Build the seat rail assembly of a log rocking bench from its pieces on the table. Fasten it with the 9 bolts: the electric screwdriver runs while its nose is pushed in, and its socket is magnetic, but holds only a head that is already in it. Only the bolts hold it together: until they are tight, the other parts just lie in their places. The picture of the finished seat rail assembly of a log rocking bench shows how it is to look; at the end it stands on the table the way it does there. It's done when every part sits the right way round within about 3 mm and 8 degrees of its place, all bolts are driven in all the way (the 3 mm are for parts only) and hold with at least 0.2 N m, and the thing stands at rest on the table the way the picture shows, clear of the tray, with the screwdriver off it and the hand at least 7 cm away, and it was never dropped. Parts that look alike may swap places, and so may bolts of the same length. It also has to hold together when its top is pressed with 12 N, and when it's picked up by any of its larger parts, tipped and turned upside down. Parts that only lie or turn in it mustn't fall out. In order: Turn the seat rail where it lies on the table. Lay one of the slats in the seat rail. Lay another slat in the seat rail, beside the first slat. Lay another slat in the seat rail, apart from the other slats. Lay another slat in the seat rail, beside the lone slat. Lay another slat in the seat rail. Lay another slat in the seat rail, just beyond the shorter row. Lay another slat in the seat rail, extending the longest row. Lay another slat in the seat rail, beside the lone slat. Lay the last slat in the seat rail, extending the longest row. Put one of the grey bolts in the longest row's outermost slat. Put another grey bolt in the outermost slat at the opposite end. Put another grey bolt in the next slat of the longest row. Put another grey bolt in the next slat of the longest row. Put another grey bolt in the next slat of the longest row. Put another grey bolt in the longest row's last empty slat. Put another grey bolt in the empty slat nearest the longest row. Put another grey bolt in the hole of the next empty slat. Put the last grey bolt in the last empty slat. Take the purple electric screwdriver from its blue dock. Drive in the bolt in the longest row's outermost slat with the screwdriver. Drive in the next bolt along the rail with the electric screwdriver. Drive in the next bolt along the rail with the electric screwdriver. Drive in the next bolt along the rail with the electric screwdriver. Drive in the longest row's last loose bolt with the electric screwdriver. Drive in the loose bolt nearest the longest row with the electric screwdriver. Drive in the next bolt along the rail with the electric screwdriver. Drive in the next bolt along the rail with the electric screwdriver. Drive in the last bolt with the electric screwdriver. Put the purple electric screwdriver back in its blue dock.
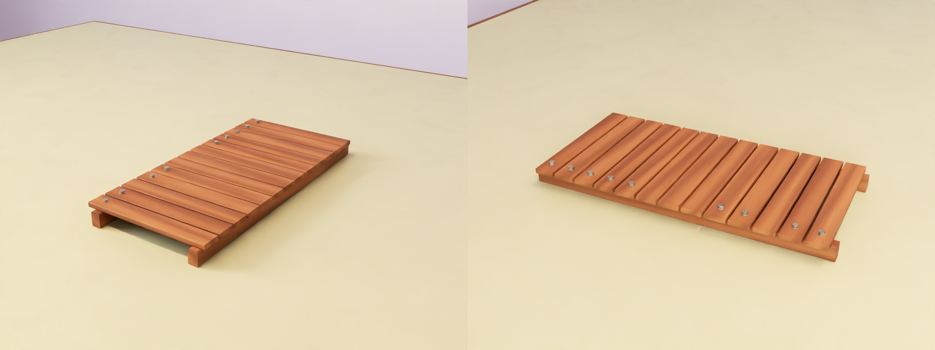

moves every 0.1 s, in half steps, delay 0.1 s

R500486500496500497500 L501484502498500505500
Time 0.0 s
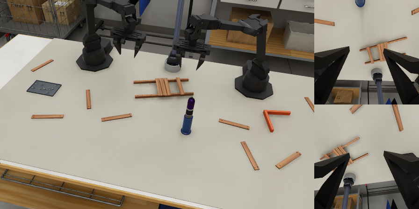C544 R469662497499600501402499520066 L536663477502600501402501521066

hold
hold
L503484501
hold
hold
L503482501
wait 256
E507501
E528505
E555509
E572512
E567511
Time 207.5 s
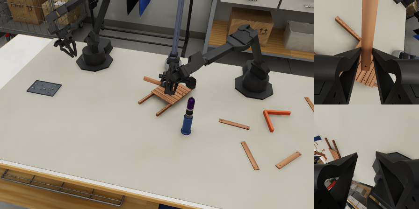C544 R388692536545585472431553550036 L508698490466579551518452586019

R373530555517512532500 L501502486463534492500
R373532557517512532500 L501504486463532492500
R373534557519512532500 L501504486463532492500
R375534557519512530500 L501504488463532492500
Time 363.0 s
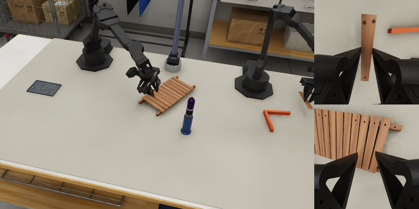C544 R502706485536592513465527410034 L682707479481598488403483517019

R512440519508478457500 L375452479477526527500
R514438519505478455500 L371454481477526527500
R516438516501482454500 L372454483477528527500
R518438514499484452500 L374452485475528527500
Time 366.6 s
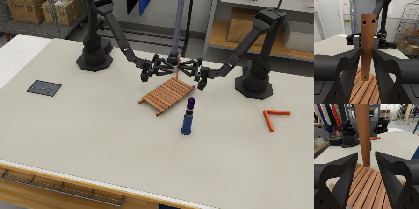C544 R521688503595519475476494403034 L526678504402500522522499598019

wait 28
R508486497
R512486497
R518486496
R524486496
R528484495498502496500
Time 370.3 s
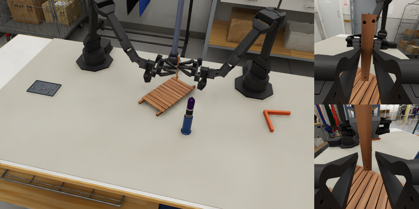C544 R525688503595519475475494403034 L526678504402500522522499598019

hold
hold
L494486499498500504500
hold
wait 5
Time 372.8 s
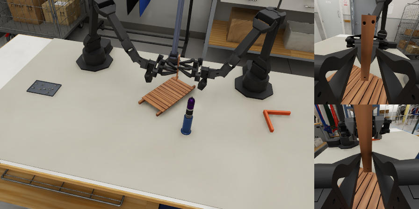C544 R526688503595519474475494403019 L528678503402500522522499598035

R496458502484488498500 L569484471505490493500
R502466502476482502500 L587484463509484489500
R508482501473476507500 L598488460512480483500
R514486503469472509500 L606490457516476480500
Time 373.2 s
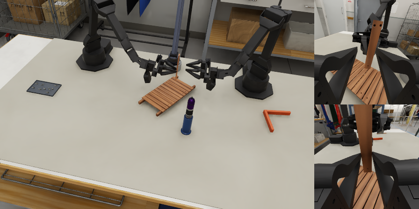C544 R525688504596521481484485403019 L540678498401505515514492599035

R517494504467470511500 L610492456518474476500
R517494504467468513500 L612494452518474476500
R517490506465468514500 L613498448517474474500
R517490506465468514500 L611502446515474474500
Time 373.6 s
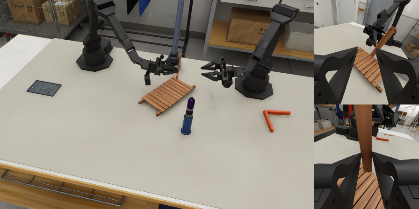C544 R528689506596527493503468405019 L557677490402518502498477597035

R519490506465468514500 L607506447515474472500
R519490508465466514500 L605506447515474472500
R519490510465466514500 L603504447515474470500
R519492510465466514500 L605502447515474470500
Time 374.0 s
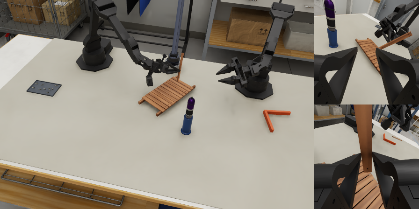C544 R530690508593536505523453415019 L575680481407534490478467592035

R519492510467468511500 L605500445513472470500
R520492514467466513500 L611506446515472470500
R520492516467466513500 L617510446519472470500
R520492516465466514500 L617512446519474470500
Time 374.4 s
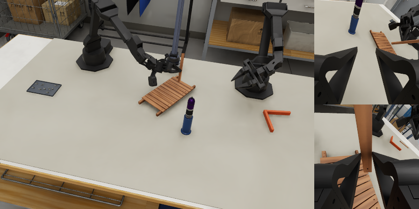C544 R532691509588545513540443428019 L590682474415549481460462583035

R520492516465466514500 L615514444521474472500
R520494514465466514500 L613518442521474472500
R520494514465466514500 L613520442521472472500
R522496514467466513500 L615520442519472472500
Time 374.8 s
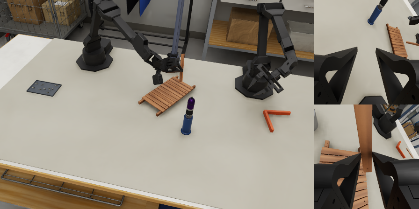C544 R534693512579557520559436451019 L611686464429567476439459568035

R521496512467468513500 L619520441519472470500
R522498514467468513500 L620520439519472470500
R522498514465466514500 L620520437519472470500
R522498514465466514500 L620520435517472472500
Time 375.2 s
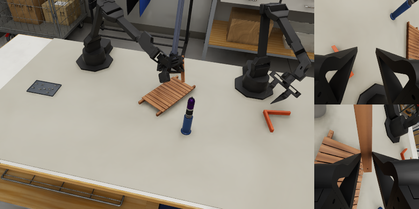C544 R536695514571567523570435471019 L627690457443578476425462554035

R522498514465466514500 L618522435517472472500
R520498514465466514500 L620522435517472472500
R520498516465466512500 L618522437517474470500
R520500516465466514500 L618522439517474470500
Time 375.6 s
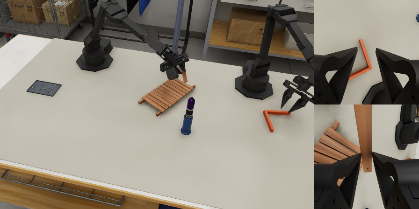C544 R539697516560577522579439496019 L645695448458588479413468536035

R522500514465466514500 L618524439517474470500
R522500514465468514500 L616526440519474470500
R522500514465468514500 L616526438519474472500
R520500514467468513500 L614526438519474472500
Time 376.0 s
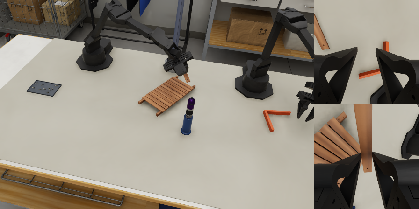C544 R541700519547587516583450525019 L665702439477596487403480516035

R520500514467466513500 L614528438517476472500
R519500512467466513500 L609532442517476472500
R521500512465468512500 L601534447515478474500
R521500512465468512500 L584536457512482479500
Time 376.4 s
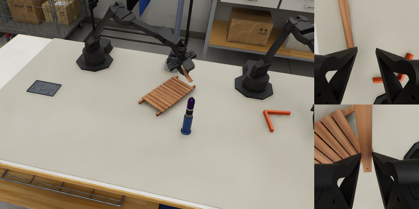C544 R543703521538592510581462545019 L680708431491599495400491502035

R519500512465468512500 L565534467506488483500
R519500512465468514500 L542530480503492488500
R519500510467468513500 L523524488501496492500
R519504508469470511500 L511512493
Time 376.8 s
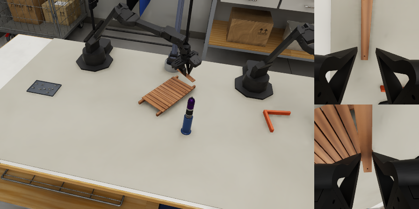C544 R545706523527596497573482566019 L689716428499600501400499494035

R519506508471474509500
R513514507477480506500
R509520507483484506500
R506522503 L503494494
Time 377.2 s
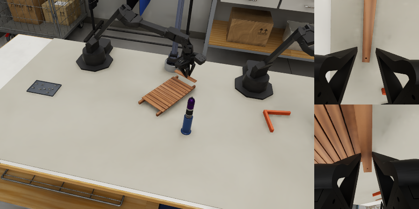C544 R547710524522597488564495577019 L690717427500600502400500494035

R504522502
R504510500
hold
hold
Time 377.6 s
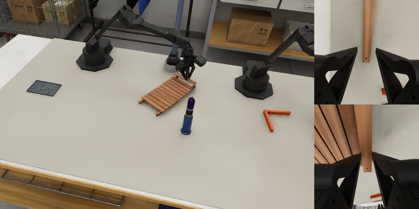C544 R547714525521597486563497578019 L690717427500600502400500494035

hold
hold
hold
hold
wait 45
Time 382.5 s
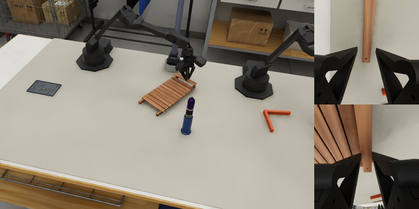C544 R547715525521597486563498578019 L690717427500600502400500494035

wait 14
R506488499498500496500
hold
hold
hold
hold
R504486502
hold
hold
R506484501
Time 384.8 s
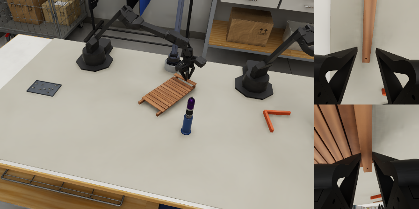C544 R547715525520597486563498578019 L690717427500600502400500494035

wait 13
R508484501 L501492494
R508488501 L501496494
R508492501498498496500 L501506494
R510496501 L499516494
R508502501 L498526496
R508504501 L498528496498502500500
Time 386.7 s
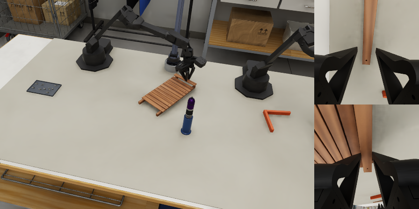C544 R547716524521597486563498578019 L690720427500600501400500494035

R506502501 L498524496
R504500502 L498516498
L498508498
hold
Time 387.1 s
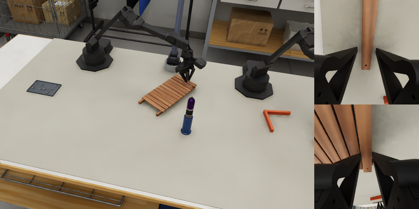C544 R547718524521597486563498578019 L689724427500600501400500494035

L498498496
L498496496498500500464
hold
hold
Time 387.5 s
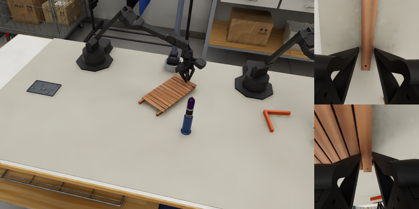C544 R547718524521597486563498578019 L689724427500600501400500494020

hold
hold
hold
hold
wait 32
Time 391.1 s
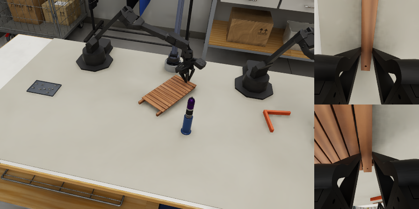C544 R547718525521597486563498578019 L689724427500600501400500494019

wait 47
R506484501
R508478501
R510474499498498496515
R510472499498498496505
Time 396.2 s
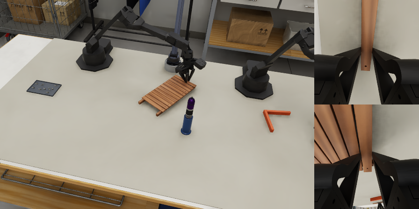C544 R547718525520597486563498578019 L689724427500600501400500494019

hold
hold
R510470499497500494510 L499488494498500498500
R512450499497500490500 L501470492494500497500
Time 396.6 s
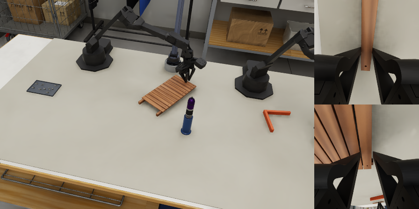C544 R547717524521597486562498578024 L689724427500600501400500494019

R512430497499502488500 L499450490
R509416493503504486500 L495434492
R505406489508508483500 L485420495494496501500
R496408480516514482500 L470416503496494504500
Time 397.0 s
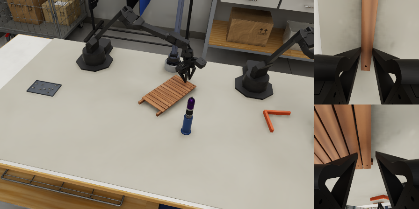C544 R547715525521597487563496578034 L688721428499600502400499494019

R489414473522518482500 L449418511499490510500
R484418465528522479500 L423422518504486516500
R484416463530524477500 L402428526508482521500
R482418466532526475500 L387432536511482525500
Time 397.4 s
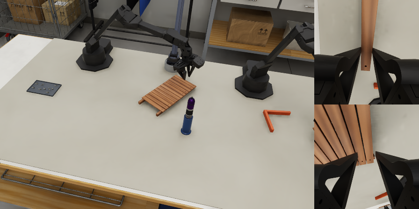C544 R545709522526597499570482569034 L680712431492600505401493487019

R479424470534526476500 L382430544513482527500
R479428474534526476500 L381430551513482529500
R477430476534526476500 L383430552513480529500
R477430474534526476500 L387434550513480529500
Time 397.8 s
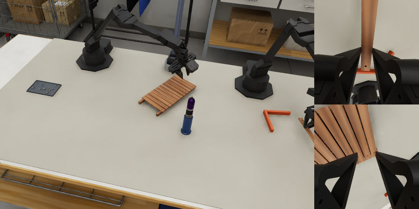C544 R541705517534593511576466556034 L664706437478597512405481476019

R477428474534526476500 L389438550513480529500
R477428472534526476500 L386442548513480529500
R477430472534526476500 L382444546513480529500
R477432472534526476500 L378446547513480529500
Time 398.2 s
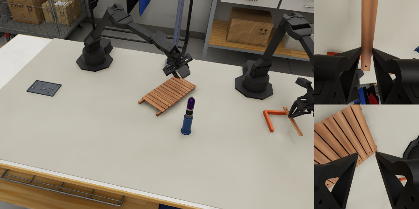C544 R537700513546585525579448533034 L644697446459589518414468460019

R477434472534528476500 L376448549513482531500
R477434474534528476500 L378448547513482531500
R477434476534528476500 L380450545513480531500
R477436476534526476500 L380454543513480531500
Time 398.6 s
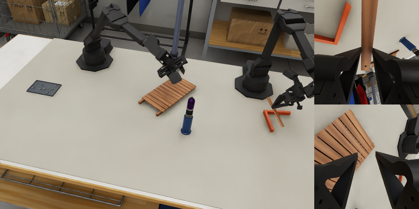C544 R533696508557574534577437509034 L625691453443579521425460447019

R477440476534526476500 L380458543511480531500
R477440474534526478500 L378462543511478533500
R475440472532526479500 L378462545511478533500
R475440472532526477500 L376460549513478533500
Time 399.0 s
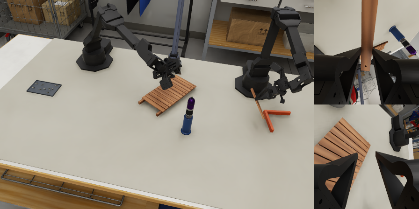C544 R529693504569561539571431484034 L606686460428567520439454435019

R475440474532526477500 L379460551513478533500
R475442474532526477500 L383462550513478533500
R475444474532526477500 L385466550514478535500
R475444474534526476500 L384466548516478535500
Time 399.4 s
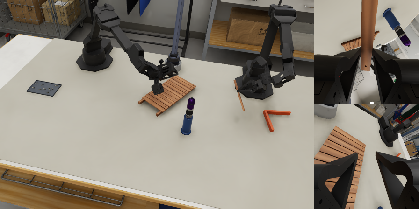C544 R525691500579547539560430461034 L587681468416551517456452424019

R475444474534528478500 L380466549516478537500
R475444474534528478500 L380466549516478537500
R475446474532528479500 L382470548516478537500
R475448474532526477500 L386474546518476534500
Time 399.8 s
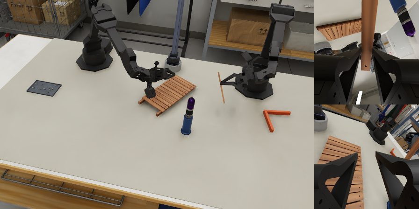C544 R521688496588532535547437438034 L568678476406533511474454415019

R475450474532526477500 L388480544520476534500
R473448473532526477500 L392484541523478532500
R475448474532526479500 L393486539523478530500
R475448474532526479500 L395484537523478528500
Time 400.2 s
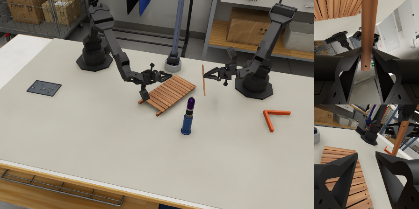C544 R517686492595517526531448421034 L549675484401515503491459409019

R479456476530526479500 L399484535521478526500
R490468481528524481500 L403486532521480524500
R504476483525520485500 L408486524516482520500
R517474486517516488500 L419490516512484515500
